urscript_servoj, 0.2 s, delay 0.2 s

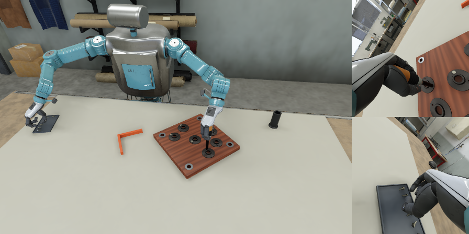R joints 79 69 -73 98 41 -67 73, 599 -457 780, 5 -2 -100, 83 -56 6, 8, tips 18 31 106, 18 64 108, 6 44 74. L joints 74 53 -26 68 65 -77 -24, 654 479 886, 5 10 -99, -94 35 -2, 25, tips 16 -19 125, 24 -62 126, 6 -57 125. Torso joints 163. Base. Camera 1351 481 1550, -76 -16 -63, -18 98 -3
servoj([1.3720, 1.2052, -1.2744, 1.7128, 0.7236, -1.1690, 1.2679]) # right
rq_move(234) # right
set_thumb([0.018, 0.031, 0.106]) # right
set_index([0.018, 0.064, 0.108]) # right
set_middle([0.006, 0.044, 0.074]) # right
servoj([1.2862, 0.9192, -0.4583, 1.1830, 1.1396, -1.3496, -0.4250]) # left
rq_move(188) # left
set_thumb([0.016, -0.019, 0.125]) # left
set_index([0.024, -0.062, 0.126]) # left
set_middle([0.006, -0.057, 0.125]) # left
set_torso([0.163])
set_base([0.000, 0.000, 0.0000])

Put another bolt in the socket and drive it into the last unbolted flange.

servoj([1.3370, 1.1758, -1.2831, 1.6791, 0.6850, -1.1442, 1.3027]) # right
set_thumb([0.018, 0.031, 0.107]) # right
set_index([0.018, 0.063, 0.108]) # right
servoj([1.3031, 0.9119, -0.4628, 1.1606, 1.1447, -1.3710, -0.4295]) # left
rq_move(151) # left
set_thumb([0.015, -0.017, 0.124]) # left
set_index([0.024, -0.070, 0.125]) # left
set_middle([0.006, -0.071, 0.125]) # left
set_base([0.000, 0.000, 0.0001])
